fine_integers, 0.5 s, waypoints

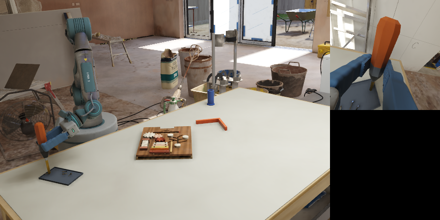R 385 -408 136, -10 -93 -35, -99 11 0, 33. Base. Camera 1688 -878 713, -71 62 -34, 67 74 -5
38534,-40846,13609,13740,-15276,9499,3331,0,0,0

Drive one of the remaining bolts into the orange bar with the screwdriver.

38591,-38875,13653,10385,-17097,7168,1955,-1,0,1
